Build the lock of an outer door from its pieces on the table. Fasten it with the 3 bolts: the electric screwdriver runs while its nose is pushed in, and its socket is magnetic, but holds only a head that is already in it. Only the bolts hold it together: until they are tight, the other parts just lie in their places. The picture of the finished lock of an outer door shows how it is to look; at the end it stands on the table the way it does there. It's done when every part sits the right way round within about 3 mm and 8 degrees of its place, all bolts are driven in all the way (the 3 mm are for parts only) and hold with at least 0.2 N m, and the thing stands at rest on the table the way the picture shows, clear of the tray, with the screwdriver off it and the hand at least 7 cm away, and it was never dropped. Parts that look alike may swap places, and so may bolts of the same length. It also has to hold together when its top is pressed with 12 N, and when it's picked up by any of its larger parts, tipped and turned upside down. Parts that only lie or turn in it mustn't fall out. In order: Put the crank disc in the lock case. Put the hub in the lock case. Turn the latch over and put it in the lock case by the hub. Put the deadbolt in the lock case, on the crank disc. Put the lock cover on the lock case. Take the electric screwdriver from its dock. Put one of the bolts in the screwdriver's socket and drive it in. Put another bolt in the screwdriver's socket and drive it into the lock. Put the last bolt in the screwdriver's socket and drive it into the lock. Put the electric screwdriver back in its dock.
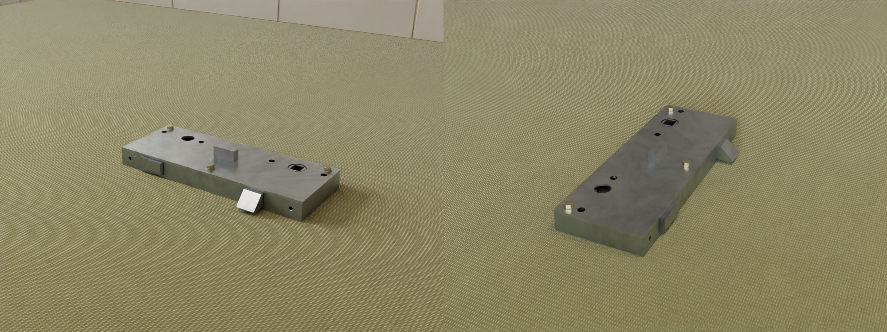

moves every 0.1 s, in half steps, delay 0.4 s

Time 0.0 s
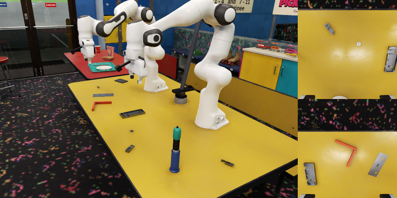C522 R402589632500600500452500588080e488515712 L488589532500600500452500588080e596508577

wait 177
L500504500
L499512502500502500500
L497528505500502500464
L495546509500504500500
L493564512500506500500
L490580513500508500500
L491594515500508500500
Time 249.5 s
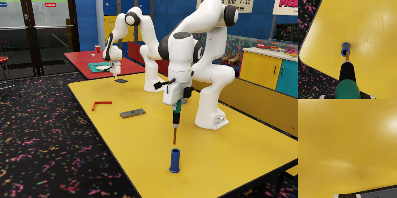C522 R425659761506598480459520589002e475518721 L533593468499600503549498587035e591509567

R479496400483530485500 L449510584518484502500
R480496399482530484500 L449510586519484500500e493500519
R477494399482528484500 L450510585518484502500
R481494401483528482500 L449510586518484502500
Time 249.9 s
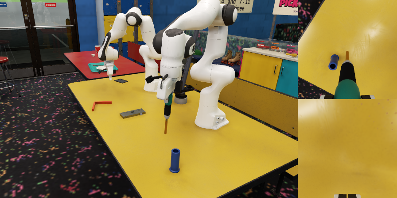C522 R419658743508594468479533592002e476519718 L525593482497599512540490591035e591509570

R485492402484528481500 L449510586519484500500
R494494403484528481500 L449510586520484498500
R501494402484526481500 L449512586520484498500
R513496402485526479500e508504479 L450514585520484498500
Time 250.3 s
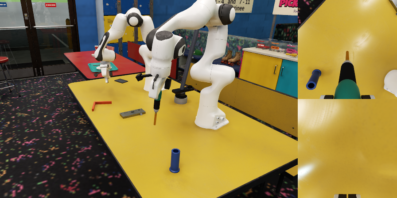C522 R414657722511588455505545589002e476519714 L514596500494597524529479593035e591509575

R521496405486526477500 L450512585520484498500
R530496406484524476500 L450510585520484498500
R531494407484524476500 L451510587518484497500
R532494405485522474500 L451512587518484497500
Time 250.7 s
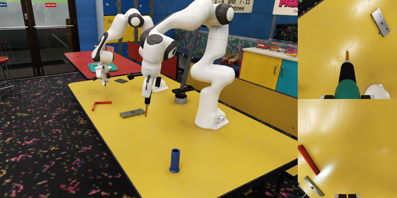C522 R413655701514581443530552580002e476520711 L503598519492593536517465592035e590509576

R532494405485522474500 L449510586521486496500
R535494404485522474500 L449510584521486496500
R537494405486520473500 L449510584519486495500
R540494407486518470500e510508473 L450510582519486495500
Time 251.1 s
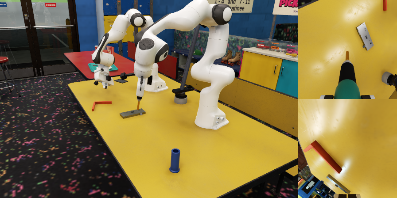C522 R419654681517572432553551567002e478521707 L492601537489587547505453588035e589509577

R543496411486518470500 L451510583519486495500
R550496415486518470500 L457510574519488495500
R557496422486518470500 L464508562517490496500
R564496427488516469500 L472506542511492497500
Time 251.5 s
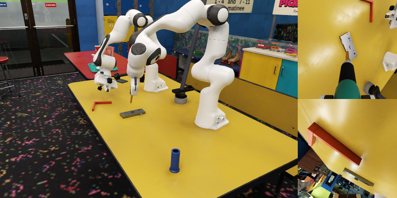C522 R427653660519561423573544553002e480521704 L482603555487580558494441580035e585509575

R566494430487514468500 L481502528507496500500
R568494431487514468500 L489502514504498500500
R570496432487512468500 L496500502503498499500
R564496438489510472500 L500500500
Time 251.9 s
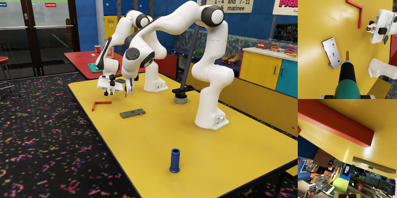C522 R438652642521548415587530538002e482523699 L473605570485573566485432572035e581510572

R552496450491508476500
R536498464493506481500
R525498475496504488500e508506484
R513500487497502493500
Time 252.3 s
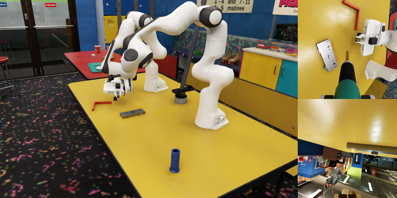C522 R453651628522535409596511527002e484524695 L471606573484572568483431570035e579511571

hold
R500500500
hold
hold
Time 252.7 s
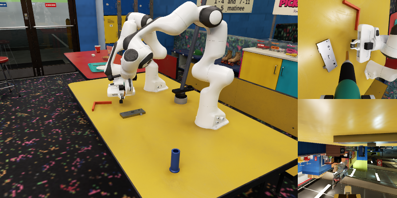C522 R460650620522528407597500523002e487525691 L471606573484572568483431570035e579511571

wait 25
L499498502
L498494511496502500500
L495488523490504501500
L489480540481508500500
L485476554475510499500
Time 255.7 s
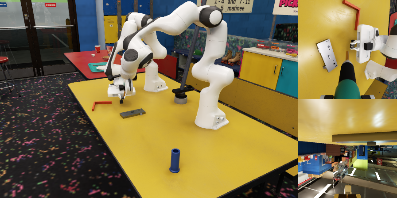C522 R460650620522528406597500523002e487525691 L471606573484572568483431570035e579511571

L483470567469512497500
L482466571468514499500
L481470573468516499500
L480476570468516499500
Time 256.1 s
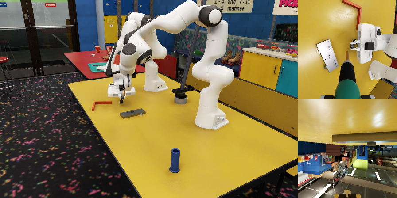C522 R460650620522528406597500523002e486525691 L469603581488580558486440579035e581510575

L482484571468514499500
L482490571468514499500
L482496571471514498500
L483498567471514498500
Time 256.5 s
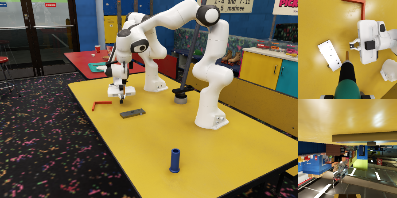C522 R460650620522528406597500523002e487525691 L466597596495593537495462593035e582510579

L484500561472512499500
L486500553476510497500e454516479
L489500540483508497500
L492498525491506499500
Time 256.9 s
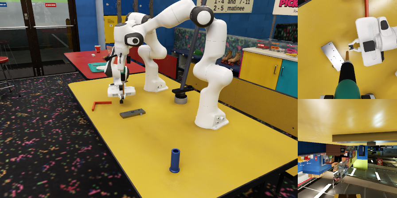C522 R460650620522528406597500523002e487525691 L462596609499598517503483598035e577511579

L496498514497504501500
hold
hold
hold
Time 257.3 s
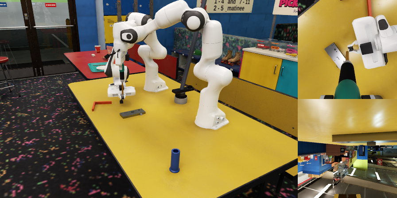C522 R460650620522528406597500523002e487525691 L460596619501600501509499600035e568514575

hold
hold
hold
L500498500498500499500
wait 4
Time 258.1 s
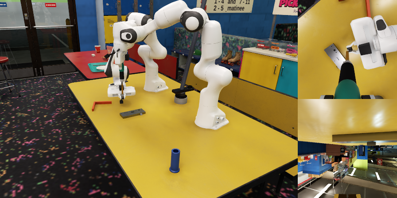C522 R460650620522528406597500523002e486525691 L459596620501600500510500599035e567514575

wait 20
R500500500498500499500
R501500498492500498500
R501500498489500498500
R500500500489500498500
R500500500492500498500
R500500500
